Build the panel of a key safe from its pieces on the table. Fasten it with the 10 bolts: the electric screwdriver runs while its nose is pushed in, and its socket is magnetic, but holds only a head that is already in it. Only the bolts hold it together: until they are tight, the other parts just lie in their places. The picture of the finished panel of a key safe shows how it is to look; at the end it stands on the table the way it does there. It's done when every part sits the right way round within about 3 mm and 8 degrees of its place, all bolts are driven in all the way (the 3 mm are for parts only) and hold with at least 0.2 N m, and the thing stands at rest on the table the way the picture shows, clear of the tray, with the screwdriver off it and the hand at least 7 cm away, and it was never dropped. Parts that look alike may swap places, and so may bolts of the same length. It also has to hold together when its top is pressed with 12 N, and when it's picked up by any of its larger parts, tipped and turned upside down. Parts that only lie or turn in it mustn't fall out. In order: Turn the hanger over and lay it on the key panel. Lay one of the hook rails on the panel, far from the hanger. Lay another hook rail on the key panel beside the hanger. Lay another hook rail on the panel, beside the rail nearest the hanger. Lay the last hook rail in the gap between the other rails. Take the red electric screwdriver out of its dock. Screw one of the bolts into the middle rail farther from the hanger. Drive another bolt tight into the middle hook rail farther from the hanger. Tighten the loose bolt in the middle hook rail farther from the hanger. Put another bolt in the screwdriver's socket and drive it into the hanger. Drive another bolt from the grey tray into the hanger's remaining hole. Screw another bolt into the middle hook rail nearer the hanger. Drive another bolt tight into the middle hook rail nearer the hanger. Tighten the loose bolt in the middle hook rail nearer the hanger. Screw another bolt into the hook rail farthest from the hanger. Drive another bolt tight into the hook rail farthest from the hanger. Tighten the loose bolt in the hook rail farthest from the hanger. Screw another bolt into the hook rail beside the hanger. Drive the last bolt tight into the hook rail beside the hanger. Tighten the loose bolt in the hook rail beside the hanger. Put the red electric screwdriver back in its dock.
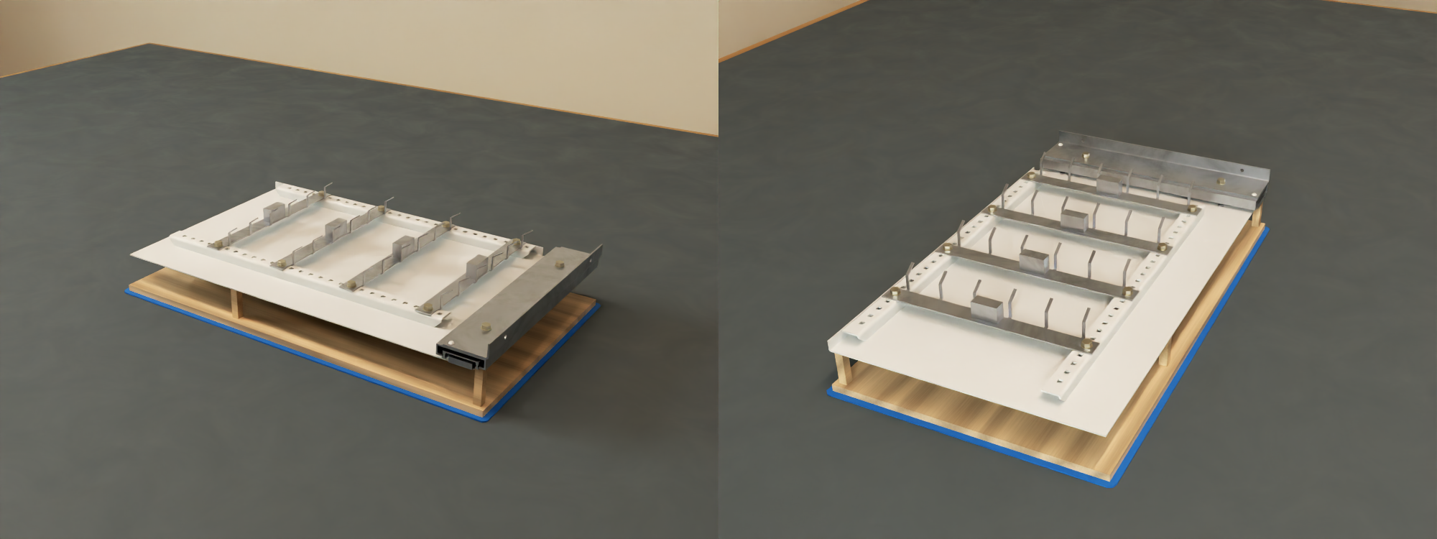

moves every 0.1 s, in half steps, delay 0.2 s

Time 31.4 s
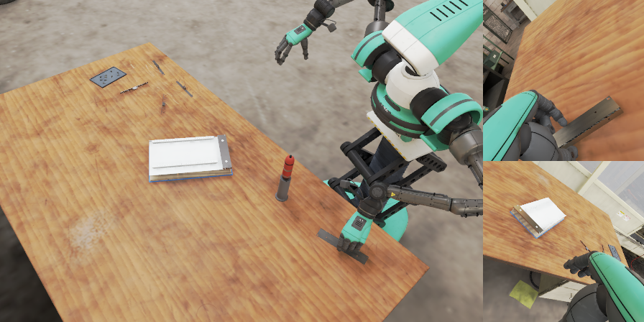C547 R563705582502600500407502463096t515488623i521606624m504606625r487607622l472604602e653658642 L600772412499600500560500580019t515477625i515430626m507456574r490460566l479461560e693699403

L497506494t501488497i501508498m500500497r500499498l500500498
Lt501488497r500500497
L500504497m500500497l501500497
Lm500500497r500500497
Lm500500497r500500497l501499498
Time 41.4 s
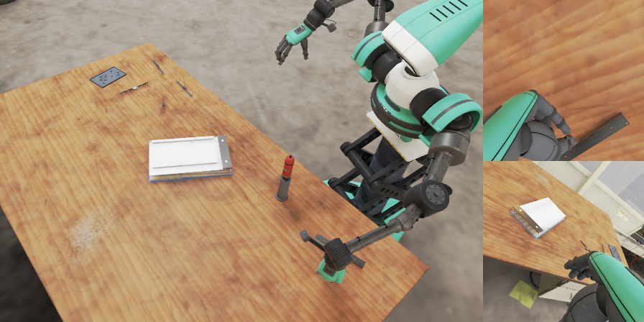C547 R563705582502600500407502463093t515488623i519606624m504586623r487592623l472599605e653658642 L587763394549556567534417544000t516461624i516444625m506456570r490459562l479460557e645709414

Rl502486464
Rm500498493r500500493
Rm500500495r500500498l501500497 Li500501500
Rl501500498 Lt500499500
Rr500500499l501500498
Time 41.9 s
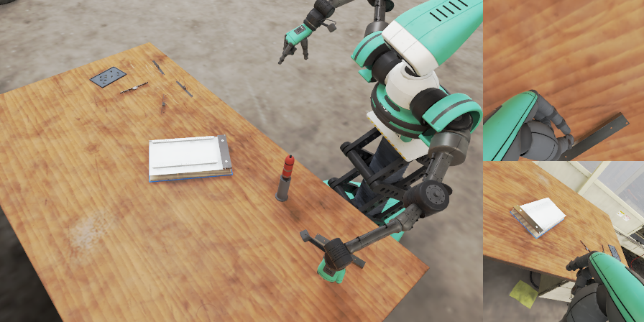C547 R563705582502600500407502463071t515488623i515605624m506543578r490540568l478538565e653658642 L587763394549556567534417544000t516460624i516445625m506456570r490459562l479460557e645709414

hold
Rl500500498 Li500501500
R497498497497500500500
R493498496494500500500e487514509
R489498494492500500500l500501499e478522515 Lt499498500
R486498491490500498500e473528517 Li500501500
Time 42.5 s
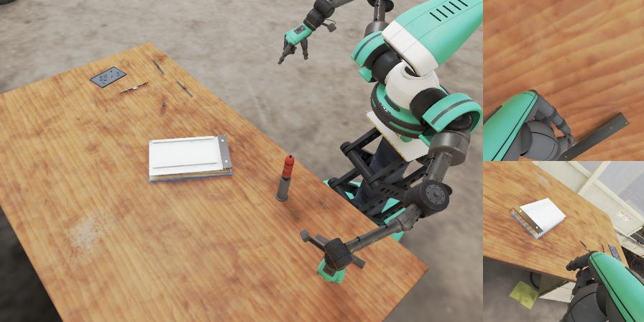C547 R563704581502600499407501463072t515488623i515605624m506543574r490540566l479538561e653658642 L587763394549556567534417544000t516460624i516446625m506456570r490459562l479460557e645709414

R482498487489500497500e467532517 Lt500498499
R479500484486500497500e460538518 Lt500498499i500502499
R475500479485500498500e453542520 Li500503499
R473498474483500497500e446546518
R471502469483498494500e436550513
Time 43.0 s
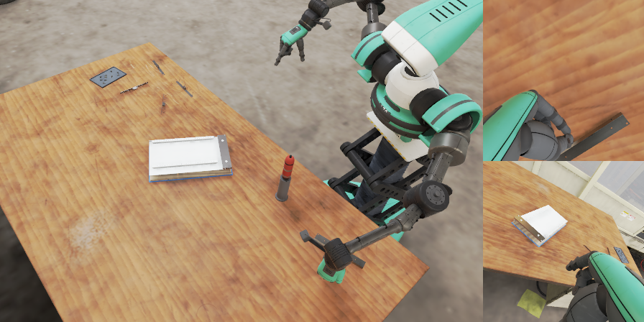C547 R558704578504599489407500463072t515488623i515605624m506543574r490540566l478539560e646666647 L587764394549556567534417544000t515459624i516446625m506456570r490459562l479460557e645709414

R469502461483498494500e428556507
R468502454483496494500e422556502
R468504445483496491500e415556494
R467502438483496491500
R468504428486496491500
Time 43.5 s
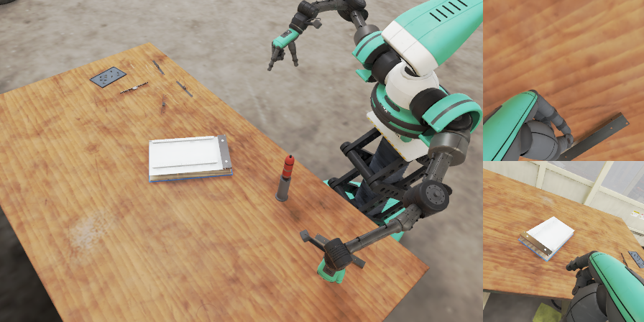C547 R551705568510596474408499461072t515488623i515605624m506543574r490540566l478539560e629679650 L587764394549556567534417544000t515459624i516447625m506456570r490459562l479460557e645709414

R470502418488494490500
R475504406492492488500e396546450
R481500397493492490500e396536438 Le500498500
R488498391497492491500
R495502384502490493500e405518419
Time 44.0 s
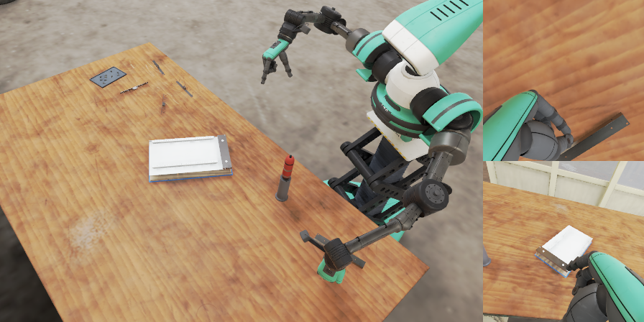C547 R544705550520592466410503457072t515488623i515605624m506543574r490540566l478539560e604691642 L587764394549556567533417544000t515459624i516447625m506456570r490459562l479460557e644708414

R501492376503490494500
R511492374504490496500
R521494376507492499500e430490396 L501500501
R530492376510492502500
R537490378513494505500
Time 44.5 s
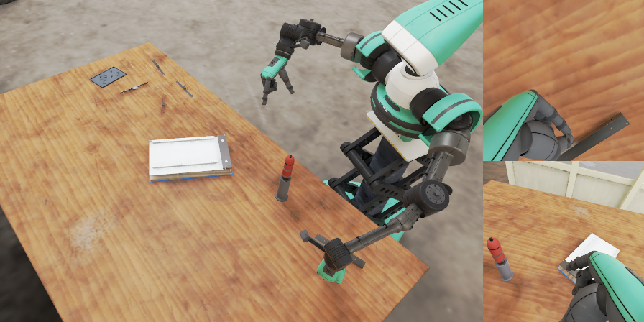C547 R544704517529591470415511449072t515488623i515605624m506543574r490540566l478539560e581695620 L587763394549556567534417544000t515459624i516447625m506456570r490459562l479460557e645708414

R545490381514494506500e461470385
R551492387515496510500
R555492394515496513500
R557492403514496515500
R560494411514498515500e505462403
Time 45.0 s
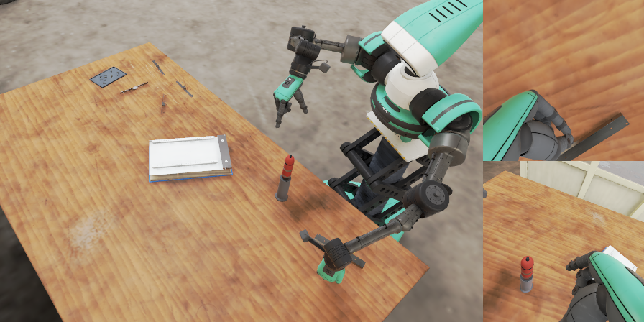C547 R554703488526595483417513446072t515488623i515605624m506543574r490540566l478539560e569688592 L587764394549556567534417544000t515459624i516447625m506456570r490459562l479460557e645709414

R559496420512500516500
R556496428511500517500
R554502438511500517500
R550500445508500517500
R544500453507500516500
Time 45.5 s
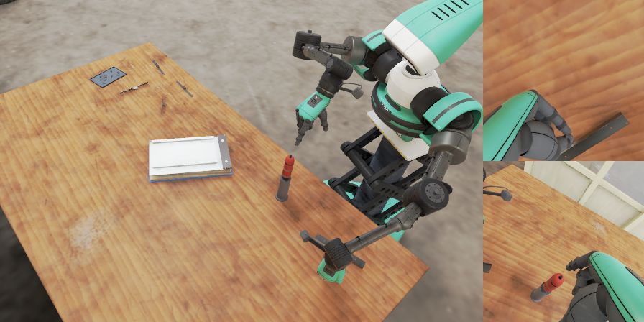C547 R568702467513599495416508446072t515488623i515605624m506543574r490540566l478539560e570680567 L587764394549556567534417544000t515459624i516447625m506456570r490459562l479460557e644708415

R540498460507500516500e523474451
R535498470505500514500
R529500476502500511500
R522500482501500507500
R513500488501500504500
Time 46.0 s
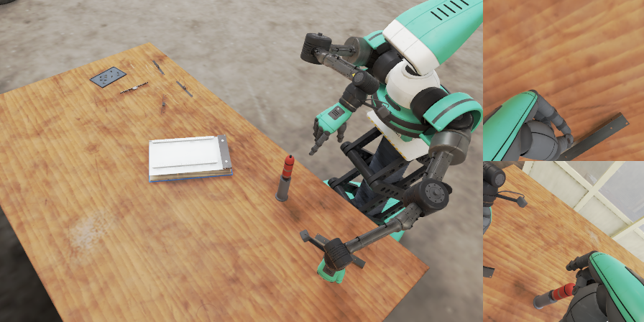C547 R578702457500600501416500446072t515488623i515605624m506543574r490540566l478539560e576674552 L587763394549556567534417544000t515459624i516447625m506456570r490459562l479460557e644708414

hold
R503500500
hold
hold
hold
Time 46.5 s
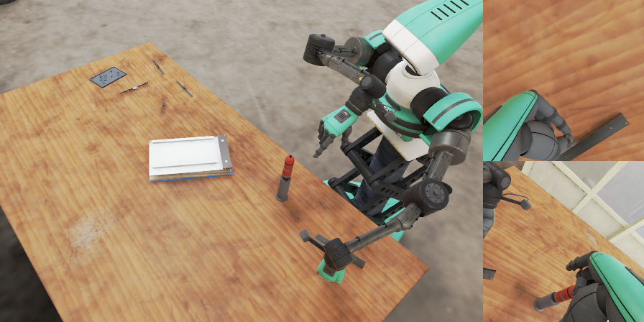C547 R580702455497600502416498446072t515488623i515605624m506543574r490540566l478539560e577673548 L587763394549556567534417544000t515459624i516447625m506456570r490459562l479460557e644708414

hold
R500494500t500504501i500491501
R500484500t500510501i500485501
R501484501t500511501i500484497
R501504501t500512500i500486490
R500536500t500510495i501487483
R500572500501500501500t500512488i501489486
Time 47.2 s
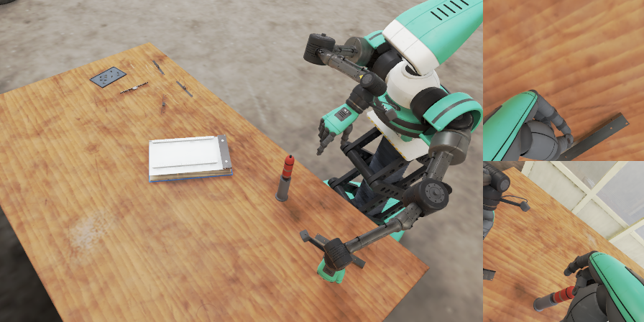C547 R580700455497600501416498446056t515496624i515591624m506543574r490540566l478539560e578672548 L587763394549556567534417544000t515459624i516447625m506456570r490459562l479460557e644708414

R501594499t501512483i501490492e487536504
R503604500t501510486i501490498 Le504504496
R501606501t501511492i501488500
R503600503t500511497i501488500
R504610504t501512499i501495500
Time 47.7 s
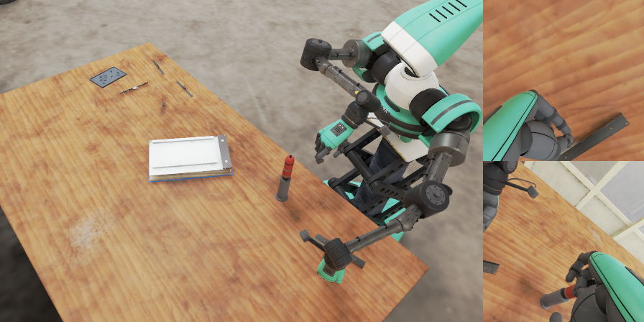C547 R580718455497600502416498446028t517515609i517572608m506543574r490540566l478539560e575679549 L587764394549556567533417544000t515459624i516447625m506456570r490459562l479460557e645710414

R501610501t501509500i501496500
R499610499t501506500i500498500
R500606497t500505500i500499500e503546494
R500596497t499498499i500495498r500500499l500500499
R499576499t500504497i501491496m500500497r500500497l501500497
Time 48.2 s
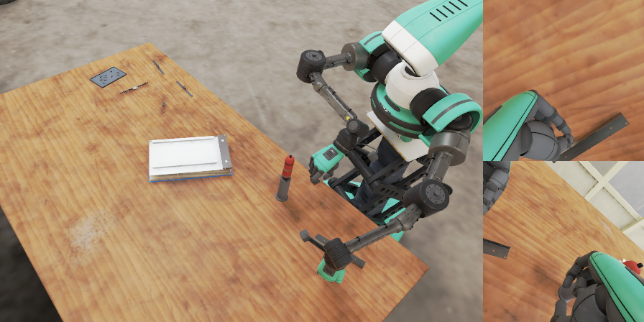C547 R581745455497600502416498446008t518530606i518562608m506543574r490540566l478539560e574692549 L587764394549556567534417544000t515459624i516447625m506456570r490459562l479460557e644708414

R500552500t501509495i502487493
R499524499t501511495m500500497r500500497
Rt500497502i499507503m500500502r500500502l500500502
Rt500496504r500500502l500500502
hold
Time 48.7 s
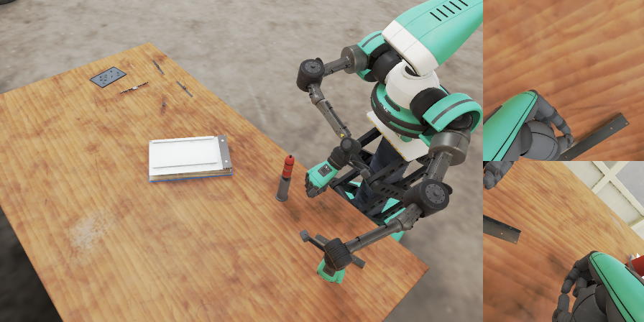C547 R580762455497600502416498446000t518538602i520551602m506543571r490540563l479539557e575700547 L587764394549556567534417544000t515459624i516447625m506456570r490459562l479460557e644708414

Rt500499502m500500502r500501501l500500501
B501501505
B503502518
B506505536
B509507552
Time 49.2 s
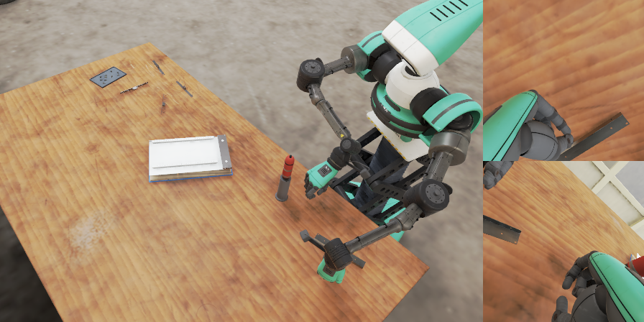C547 R580762454497600502416498446003t518534606i518560607m506543574r490540566l479539559e575700547 L587763394549556567533417545000t515459624i516447625m506456570r490459562l479460557e645708414

B512509563
B513510569
B513510570
B511509564
B509508553
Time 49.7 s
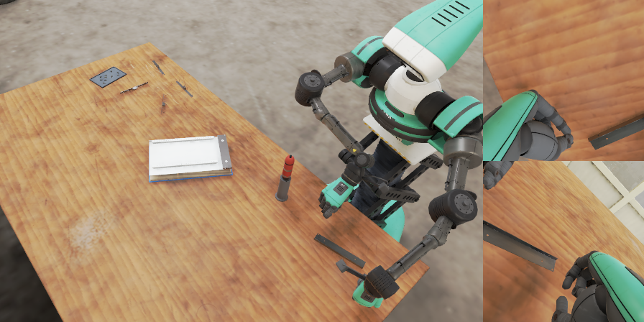C547 R593762433496600501427498432003t518534607i518561607m506543574r490540566l479539560e571700523 L611764375536556575525417550000t515459624i516447625m506456570r490459562l479460557e664708405

B506506536
B503502518
hold
hold
hold
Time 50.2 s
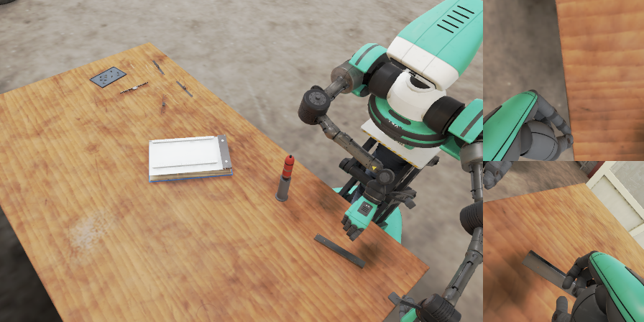C547 R608762416496600501439498421003t518534607i518561607m506543574r490540566l479539560e572700502 L635764361523555580517417553000t515459624i516447625m506456570r490459562l479460557e682708400

hold
hold
R501500501
hold
hold
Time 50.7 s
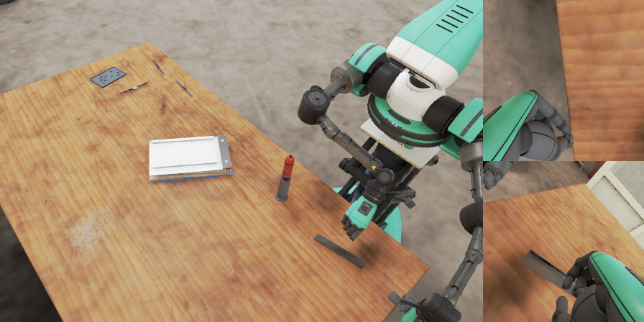C547 R608762416496600501439498421003t518534607i518561607m506543574r490540566l479539560e572700502 L635764362524556580517417553000t515459624i516447625m506456570r490459562l479460557e682708400

hold
hold
hold
R489498491
R474498481
R455500463
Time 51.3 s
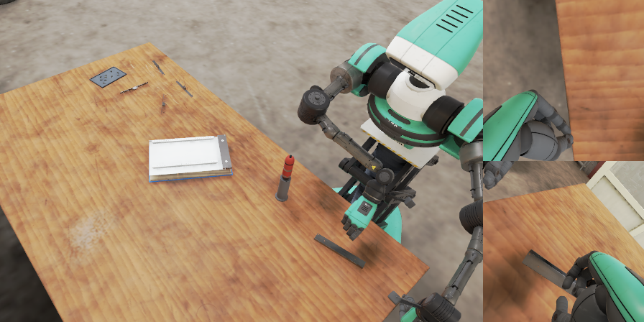C547 R608762416496600501439498421003t518534607i518561607m506543574r490540566l479539560e572700502 L634763362524556580517417553000t515459624i516447625m506456570r490459562l479460557e682708400

R439500450
R442500450e507498493
R455498463
R474498478
hold
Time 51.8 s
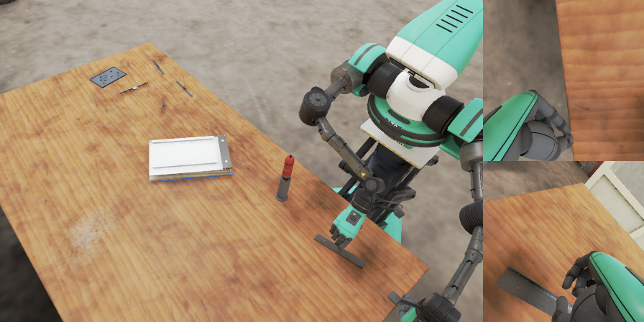C547 R597763407496600501439499421003t518534607i518561607m506543574r490540566l479539560e573700501 L634764362524556580517417553000t515459624i516447625m506456570r490459562l479460557e682708400

hold
hold
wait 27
R500502500
R500514500499500499500
R501528501
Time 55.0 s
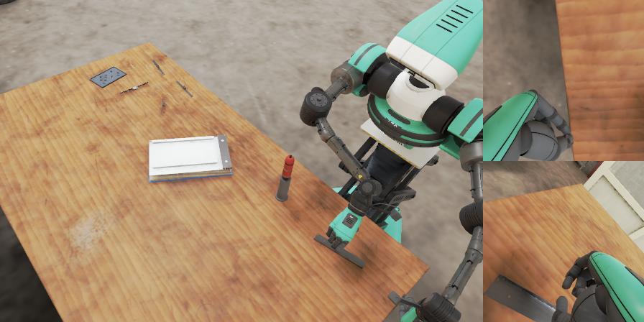C547 R594762404496600501439498421003t518534607i518561607m506543574r490540566l479539560e574700500 L635763362524556580517417553000t515459624i516447625m506456570r490459562l479460557e682708400

R503542503
R503548503500498500500
R500542503
R500532503
R501522501e504504499
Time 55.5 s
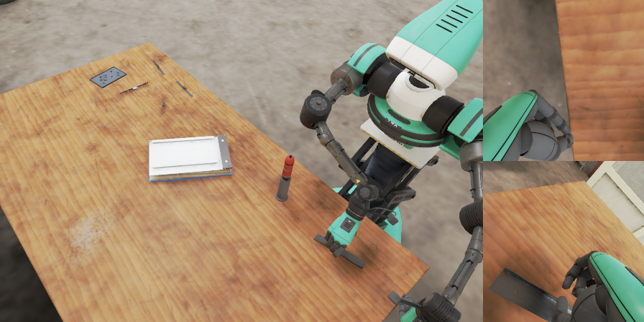C547 R594770405497600500439498421003t518534607i518561607m506543574r490540566l479539560e575704500 L634763362524556580517417553000t515459624i516447625m506456570r490459562l479460557e682708400

R501514501
R499504499
hold
hold
hold
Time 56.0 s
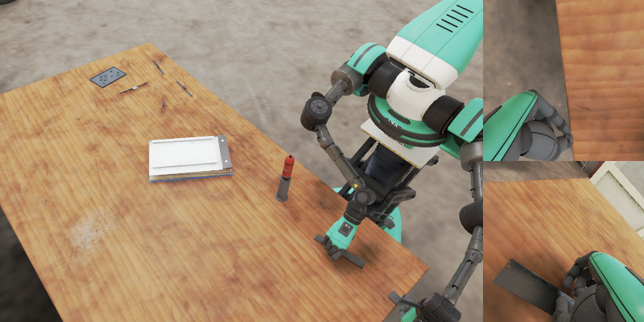C547 R594775405497600500439498421003t518534607i518561607m506543574r490540566l479539560e575706500 L635763362524556580517417553000t515459624i516447625m506456570r490459562l479460557e682708400

hold
R501500501
hold
R500502500
R500502500
R500502500
R501502501
hold
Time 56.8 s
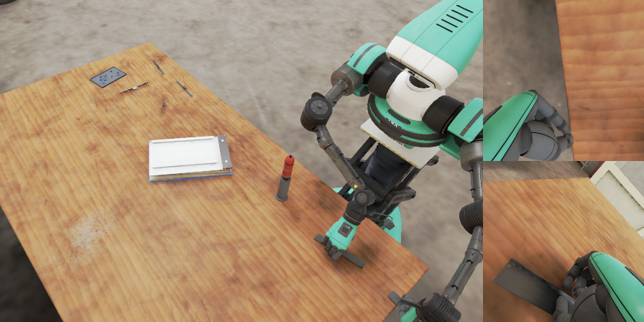C547 R594776405497600500439498421003t518534607i518561607m506543574r490540566l479539560e576707500 L634763362524556580517417553000t515459624i516447625m506456570r490459562l479460557e682708400

R499504501
R499502501t500505500i500496500
hold
Ri500495500
Ri501495500
Rt500500501i501495500
Rt500500501i501495500
